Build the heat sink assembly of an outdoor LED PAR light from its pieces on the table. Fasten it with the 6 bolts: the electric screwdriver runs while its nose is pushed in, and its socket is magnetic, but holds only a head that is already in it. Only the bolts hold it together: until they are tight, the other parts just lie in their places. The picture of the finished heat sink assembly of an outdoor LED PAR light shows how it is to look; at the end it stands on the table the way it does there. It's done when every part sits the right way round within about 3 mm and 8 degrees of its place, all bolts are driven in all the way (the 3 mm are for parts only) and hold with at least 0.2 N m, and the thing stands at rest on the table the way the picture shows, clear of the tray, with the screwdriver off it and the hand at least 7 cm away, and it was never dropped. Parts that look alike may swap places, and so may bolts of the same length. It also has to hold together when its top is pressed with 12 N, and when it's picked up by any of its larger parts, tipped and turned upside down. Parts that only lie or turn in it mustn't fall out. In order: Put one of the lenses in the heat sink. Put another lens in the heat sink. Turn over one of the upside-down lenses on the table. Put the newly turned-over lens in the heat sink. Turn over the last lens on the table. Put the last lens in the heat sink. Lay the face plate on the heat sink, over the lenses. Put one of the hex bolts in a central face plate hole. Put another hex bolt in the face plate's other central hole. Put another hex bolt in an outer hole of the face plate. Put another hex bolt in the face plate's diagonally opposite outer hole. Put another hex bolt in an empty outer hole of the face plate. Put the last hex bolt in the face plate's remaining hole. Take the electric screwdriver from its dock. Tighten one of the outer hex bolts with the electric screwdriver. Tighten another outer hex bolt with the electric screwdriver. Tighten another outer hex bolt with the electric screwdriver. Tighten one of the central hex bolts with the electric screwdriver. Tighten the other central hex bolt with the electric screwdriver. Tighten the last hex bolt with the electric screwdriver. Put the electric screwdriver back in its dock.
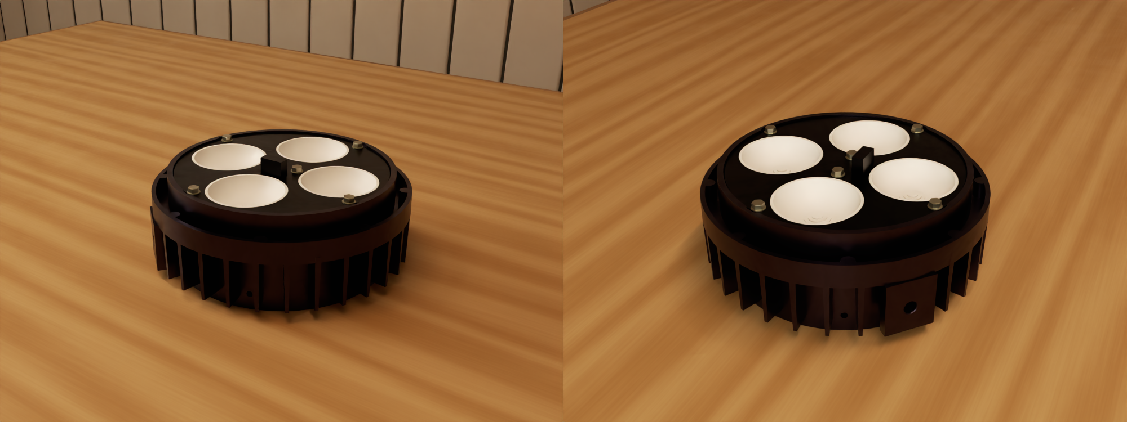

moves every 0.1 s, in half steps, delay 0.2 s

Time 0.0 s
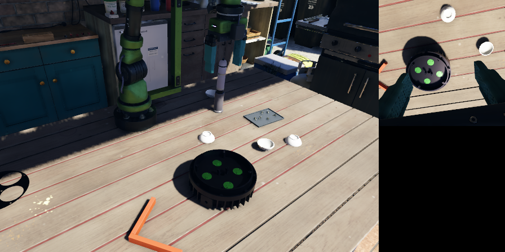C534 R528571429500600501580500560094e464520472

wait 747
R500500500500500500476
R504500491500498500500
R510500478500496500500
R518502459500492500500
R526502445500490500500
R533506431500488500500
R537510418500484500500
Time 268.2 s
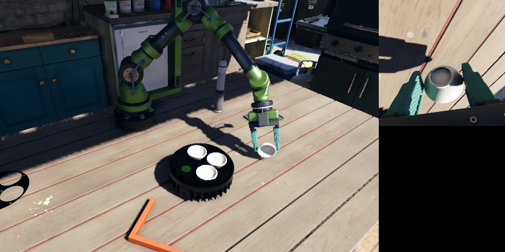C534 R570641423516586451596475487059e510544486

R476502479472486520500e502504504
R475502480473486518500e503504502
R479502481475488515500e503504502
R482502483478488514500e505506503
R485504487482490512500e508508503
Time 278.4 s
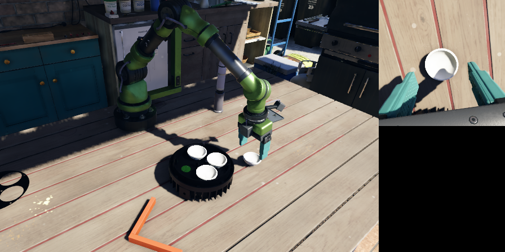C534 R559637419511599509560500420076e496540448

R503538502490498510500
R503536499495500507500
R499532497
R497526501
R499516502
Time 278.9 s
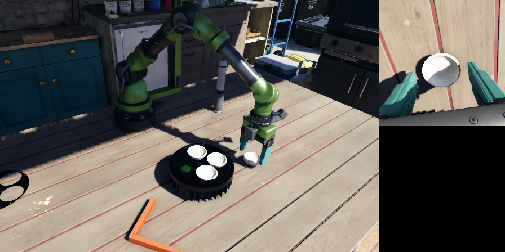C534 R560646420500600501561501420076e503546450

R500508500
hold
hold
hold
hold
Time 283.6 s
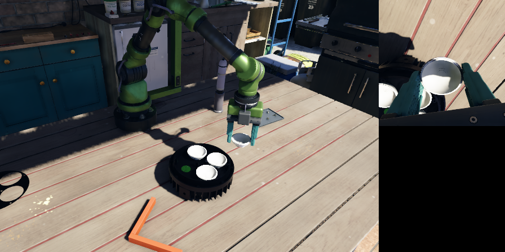C534 R545624413504600501599496485059e483532450

R476498489501462498500
R475498490501464498500
R475498490501464498500
R476498489501464498500
R475498487501464498500
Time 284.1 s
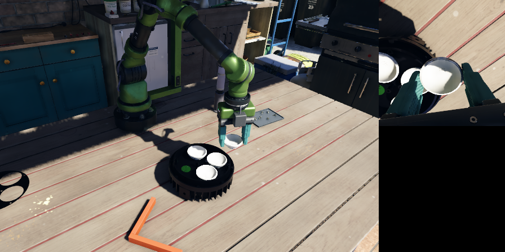C534 R538623410505600502598494521059e477530448

R475498487501464498500
R476498489501462498500
R476500489500462500500
R475500490500464500500
R475498490501464498500
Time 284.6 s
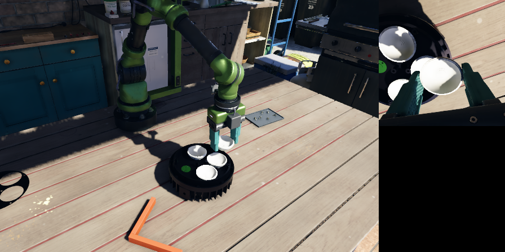C534 R531623406506600505584492554059e473530446

R475498490501464498500
R474500489503464499500
R475500487503464499500
R476500489501462498500
R474502489501462498500
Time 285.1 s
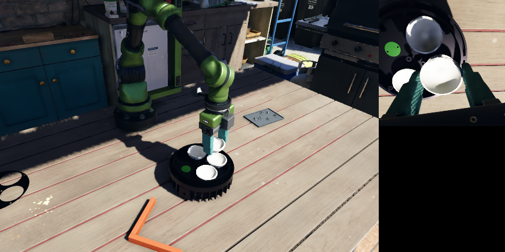C534 R524622403505600509560490579059e469530444

R474502489502464501500
R474502489502464501500
R474502489503464499500
R474502489503464499500
R474500489500462500500e484504489
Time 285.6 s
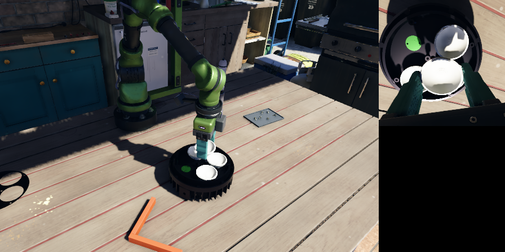C534 R517623400502599511528488595059e466530442

R474500489500464500500
R474504489503466499500
R476506489503468499500
R480506491502472501500
R483506493502476501500
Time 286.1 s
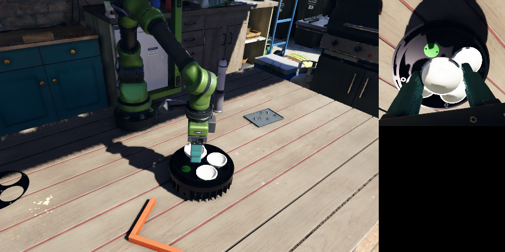C534 R509624397499599514491486599059e462531439

R486508493500480500500
R487512494500484500500
R493518495500490500500
R498516499500494500500
R500508500
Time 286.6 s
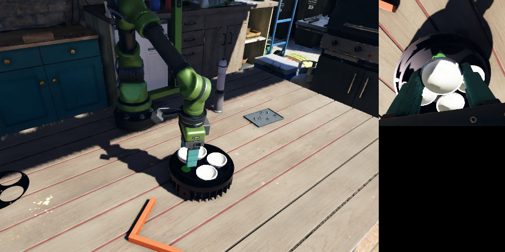C534 R505626395496599514475486596059e461533437

hold
hold
R500500500
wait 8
R500502500
R501506498498500503500
R501510498495500504500
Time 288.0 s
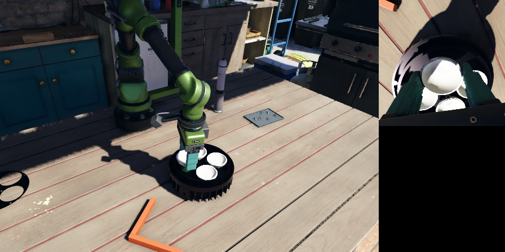C534 R505628395496599513473486595059e461533436

R500512500
R499510502
R500510500
R501510498
R500510500
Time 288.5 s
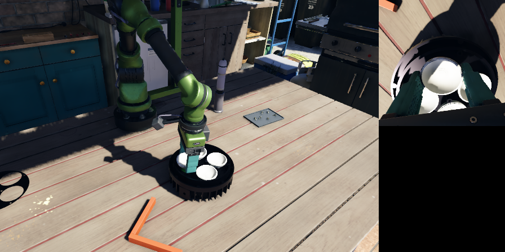C534 R505631395494599511473488596059e462534436

R500510500
R500508500
R498506499
R498506499
R500506500
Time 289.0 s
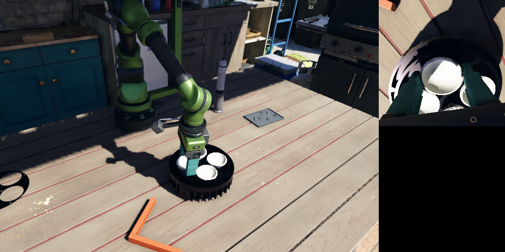C534 R505633395494599511473488596059e462535434

R502506501
R500506500
R500506500
R500506500
R500500500
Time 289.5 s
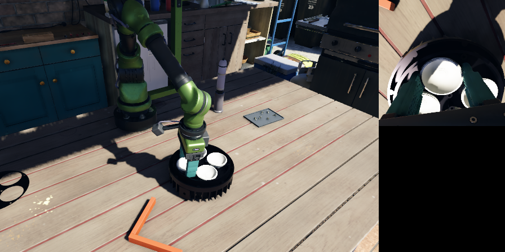C534 R505635395494599511473488596059e462535434

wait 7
R501500503
R499500504
R499500504
R500500507
R500502507496500499500
R500502507494500498500
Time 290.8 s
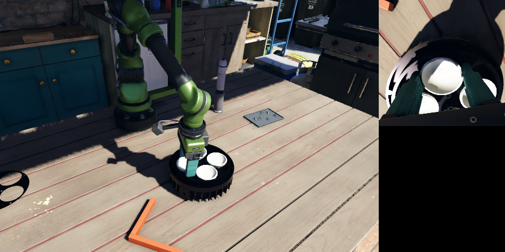C534 R505635395494599510474489596059e462535435

R498502506492498497500
R498504506489500498500
R498504506488500497500
R499504504492500497500
R501502503497500501500
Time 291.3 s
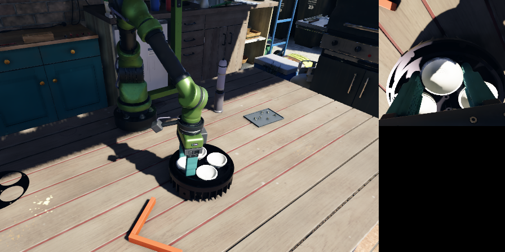C534 R505635396497600499473500596059e462531439

R499502502
hold
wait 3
R499502502500500500500
hold
hold
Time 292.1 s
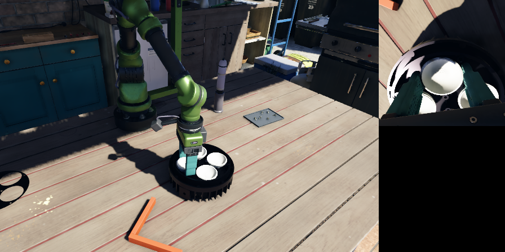C534 R505635396498600498473502596059e462531440

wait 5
R500502500502500501515
R500502500502500501506
hold
hold
R500500500
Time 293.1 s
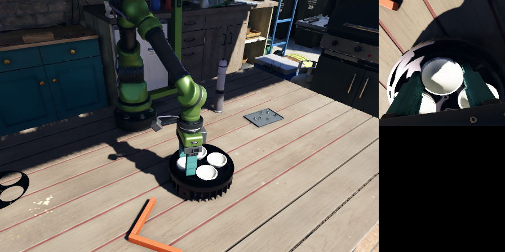C534 R505636396497600498473501596072e462531440

hold
hold
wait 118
R500496500
R500482500
R495468497
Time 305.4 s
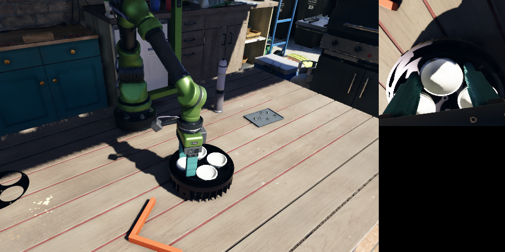C534 R505635396497600498473501596065e462531440

R482462483500504500500
R465466466500508500500
R444478454500510500500
R426490449501510498500
R415496454501512498500
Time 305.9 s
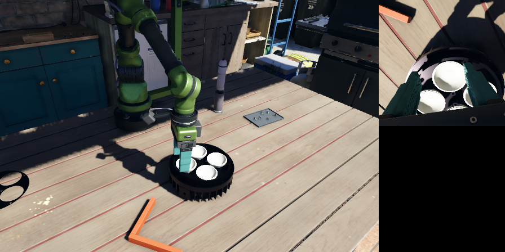C534 R497627389497600498477501597065e458529443

R409498459500514500500
R404498463500514500500
R401498468500512500500
R399500477500512500500
R399500484500514500500
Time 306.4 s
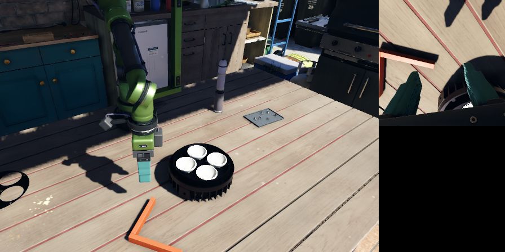C534 R469626378499600499490501600065e449529442

R399498489500514500500
R399498491500512500493e487498505
R399498496500512500500e496498502
R401498500500512500500e494500501
R398502503500514500493
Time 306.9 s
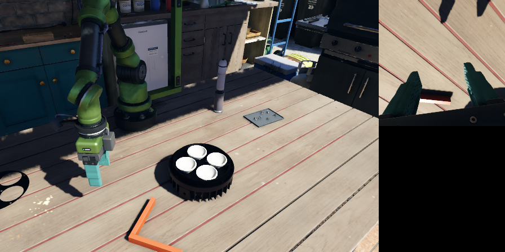C534 R441626375499600499503501600058e444529443

R397506505500514500500e488508489
R395506505500512500493e492512483
R396506504500510500500e489516478
R393508504500512500493e485520473
R396508504500512500500e480524469
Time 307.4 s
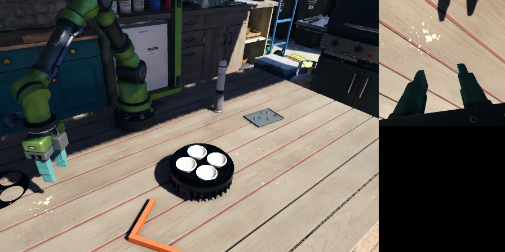C534 R415627376500600500514500599047e440532439

R400506501500510500493e479528466
R401508503502510501500e478534465
R406512503500510500493e474538463
R411516507500510500500e476540464
R421520506499508502500e473540469
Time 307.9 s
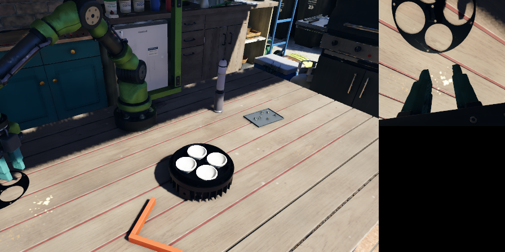C534 R387629377501600500524500597026e434540430

R433524505499506502500e474538475
R453530504e481534478
R473534504500502500500
R486530503
R494522501
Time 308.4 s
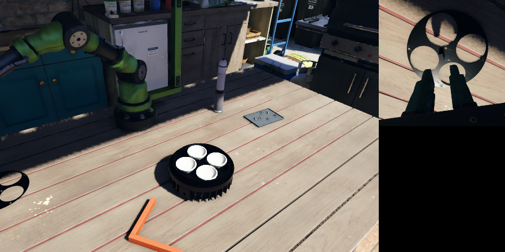C534 R371637378501600500529500596026e427550423

R500514500
hold
hold
hold
hold
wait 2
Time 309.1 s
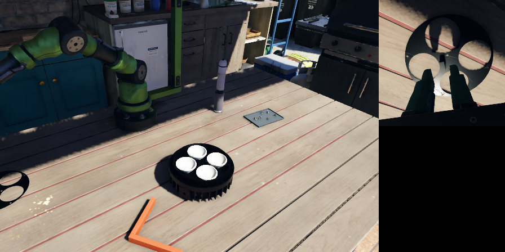C534 R370640378500600500529500596026e426552422

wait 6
R500510500e506508492
R500524500
R499532502e506518485
R499536502
R502530501
R501522503
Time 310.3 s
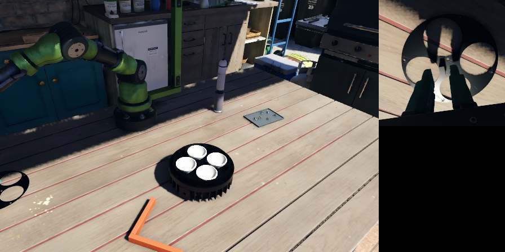C534 R370646378500600500529500596026e427555419

R499512502
hold
hold
R500500500
hold
R500500500500500500474
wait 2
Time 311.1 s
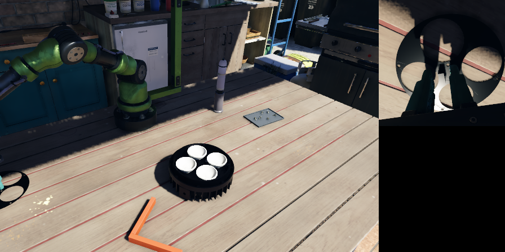C534 R370650378500600500529500596026e427557419

hold
hold
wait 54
R500498500
R500484500
R500466500
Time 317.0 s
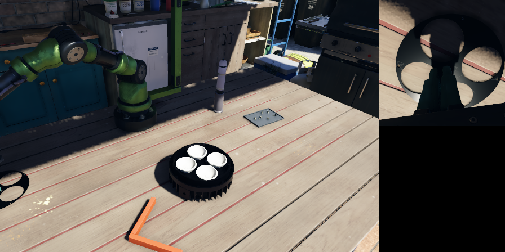C534 R370649378500600500529500596007e427556419

R506446499
R514432497500498500500
R537428496500496500500
R561434496500496500500
R582446493500494500500
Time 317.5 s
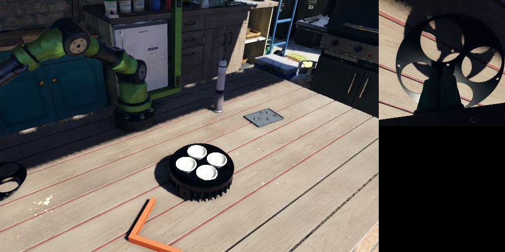C534 R373636378500600500528500596007e431548423

R595460492500492500500e568458525
R604474494501492503500
R605482495501492503500
R604484496500490500500
R604484494500490500500
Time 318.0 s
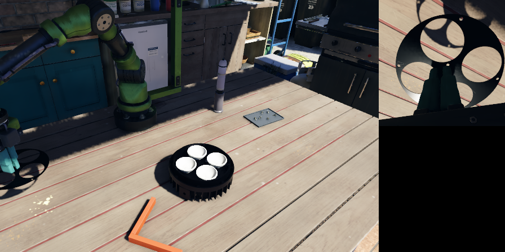C534 R398625377498600499522501598007e449536431

R604486494499490502500
R604488494499490502500
R603490495499490502500
R605492499499490502500
R607496500497490501500
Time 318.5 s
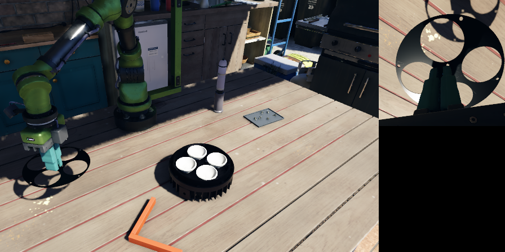C534 R430620375496600497511503599007e461530441

R608498499497490501500
R607498500499488502500e535498519
R604500504499488502500
R604500508499490502500
R602500510497490501500
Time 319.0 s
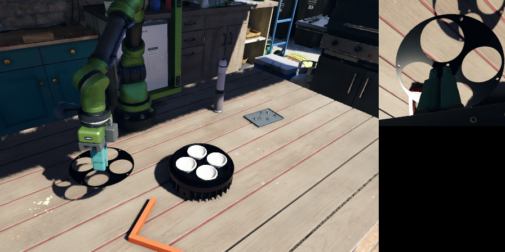C534 R459620376495600495500505600007e470528448

R605498514497488501500
R605498521499488502500
R604500528500490500500
R601504533498490499500
R594506536497488501500e530502523
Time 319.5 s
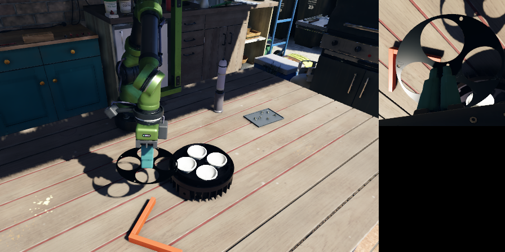C534 R488620381494600493490506599007e477528453

R585506539499490502500
R573506538499492502500
R562508537497492501500
R551510532498492499500
R540510527500494500500
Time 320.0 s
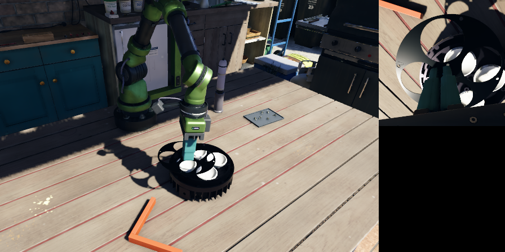C534 R510622391494599490481509598007e483529459

R524514519
R510518510
hold
hold
hold
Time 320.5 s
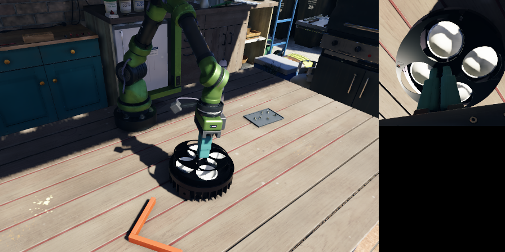C534 R516625396494599490478509597007e486529460

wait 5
R500502500
R500506500
R500508500
R502508501
R502508501
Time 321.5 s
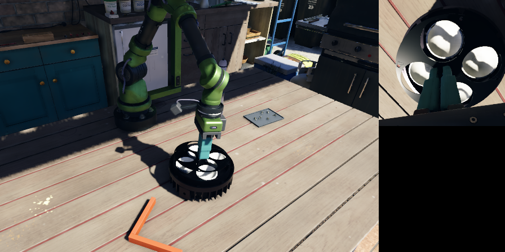C534 R516626396494599490479509597007e486530460

R500508500
R500508500
R500506500
R501504503498500499500
R502502504
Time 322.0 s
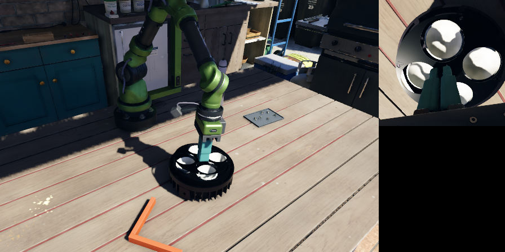C534 R516628396494599490479508597007e487530459

R503502502501500498500
R503506502505500496500
R502508501508500496500
R502508501508500496500
R502508501506500495500
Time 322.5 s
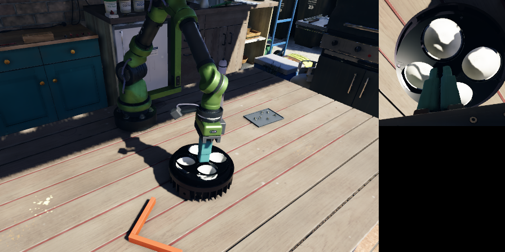C534 R517629396496600493478506597007e487531458

R502508501506500495500
R502510501508500496500
R500510500505500496500
R499506502502500497500
R499504502501498498500
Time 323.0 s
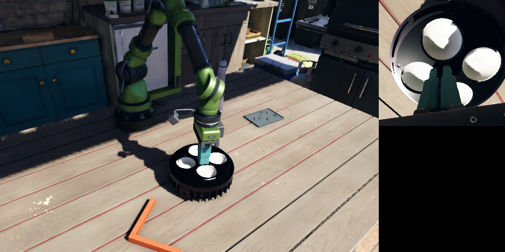C534 R517631396499600500478500598007e487532454

hold
R497504501
R498504499
R499504497500500500500
R501504498498502499500
R500504500498504499500
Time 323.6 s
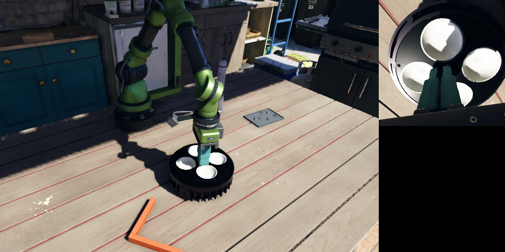C534 R517631396500600501478499598007e486532454

R500502500500504500500
R501502503
hold
R498500503500500500500
R498500503500498500500
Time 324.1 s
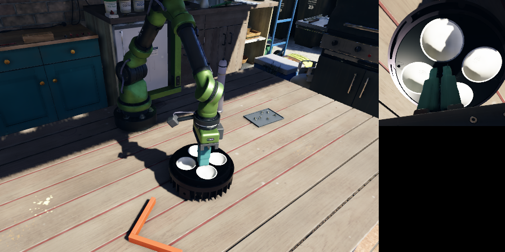C534 R517631396500600500480500598007e486532454

R499502502500496500500
R500502500
R500502500502500501500
hold
R499502502
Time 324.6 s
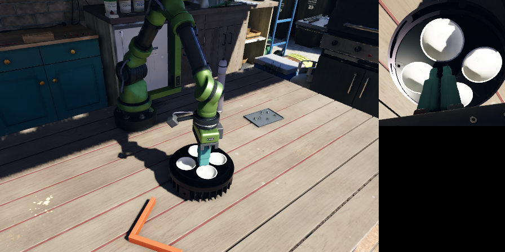C534 R517631396501600500478500598007e486532454

hold
hold
R500502500
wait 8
R500502500500500500515
R500502500500500500514
hold
R500502500
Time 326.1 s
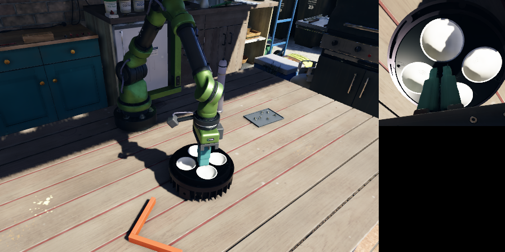C534 R517632396500600501478499598011e486532454

hold
hold
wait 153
R500494500
R500480500
R506466502
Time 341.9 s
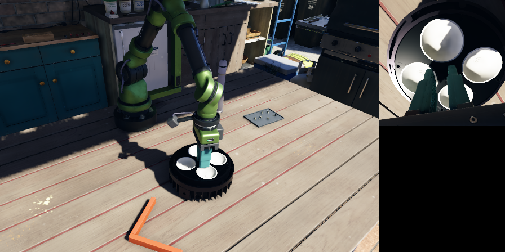C534 R517632396500600501478499598021e486532454

R523460513500496500500
R544466528500492500500
R564484544500486500500
R576500559500484500500e525504527
R577506568500482500500
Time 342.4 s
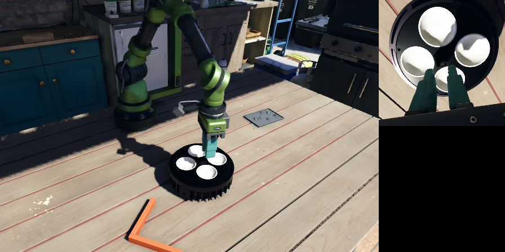C534 R526623402501600501472500596021e486530458

R574506573500482500500
R568508578500482500500
R563512582500482500500
R562514584500484500500
R560514582500484500492
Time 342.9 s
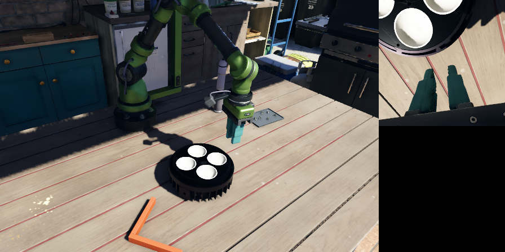C534 R545625423500600500456500590021e492531466

R556514585500482500500
R551514588500482500500
R548514593501484498500
R549514594501484498500e523514537
R550514593500484500500
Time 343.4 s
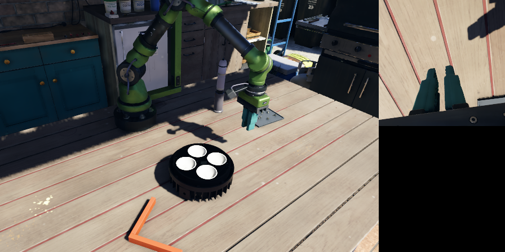C534 R560629447500600500442500582013e498534473

R551516591500484500500
R551516588500486500500e529524515
R549516587500486500500e528526505
R546518585501486498500
R541518582501488498500e530532509
